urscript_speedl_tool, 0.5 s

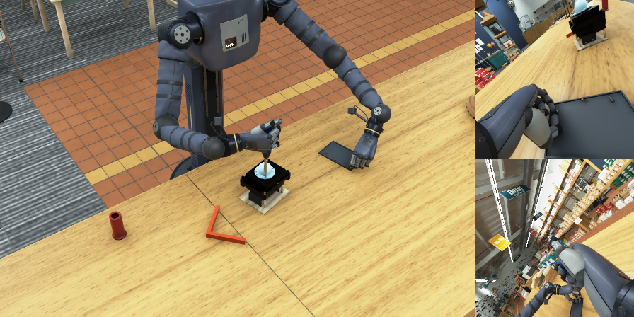R 124 1093 1377, 68 -11 72, 71 -11 -69, 0, tips 67 94 79, 21 39 77, 5 31 68, -11 30 67, -28 41 75. L 420 1416 1517, -24 97 -5, 38 14 92, 0, tips 18 -36 105, 19 -59 108, 6 -43 74, -10 -40 66, -21 -39 59. Base. Camera 1415, 0 67 74, 100 1 0

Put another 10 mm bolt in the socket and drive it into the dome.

speedl(in_tool([0.000, 0.000, 0.000, 0.00, 0.00, 0.00]), a=5) # right
rq_move(255) # right
set_thumb([0.000, 0.000, 0.000]) # right
set_index([0.000, 0.000, 0.000]) # right
set_middle([0.000, 0.000, 0.000]) # right
set_ring([0.000, 0.000, 0.000]) # right
set_little([0.000, 0.000, 0.000]) # right
speedl(in_tool([0.000, 0.000, 0.000, 0.00, 0.00, 0.00]), a=5) # left
rq_move(255) # left
set_thumb([0.001, -0.006, -0.003]) # left
set_index([0.000, 0.006, -0.004]) # left
set_middle([0.001, 0.000, -0.010]) # left
set_ring([0.000, 0.000, -0.010]) # left
set_little([0.001, -0.001, -0.007]) # left
set_base([0.000, 0.000, 0.000])
